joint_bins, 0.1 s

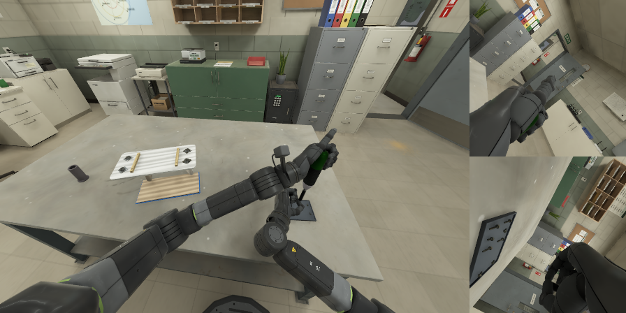R joints 24 19 -57 113 -52 -94 -9, 461 -182 883, 41 -89 -21, 91 42 0, 0, tips 18 40 106, 19 53 108, 6 43 68, -10 41 61, -21 40 55. L joints 50 3 -59 99 16 -22 114, 447 -239 1101, -14 -99 7, -99 13 -11, 0, tips 65 -95 80, 22 -43 79, 5 -41 79, -11 -38 77, -29 -46 78. Torso joints 279. Base. Head 7 38. Camera 104 10 1378, 75 10 -65, 13 -99 -1

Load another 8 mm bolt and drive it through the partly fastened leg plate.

128 128 128 128 128 128 128 1 128 128 128 128 128 128 128 128 128 128 128 128 128 128 128 126 127 129 127 126 129 127 1 128 128 128 128 128 128 128 128 128 128 128 128 128 128 128 128 128 128 128 128 128
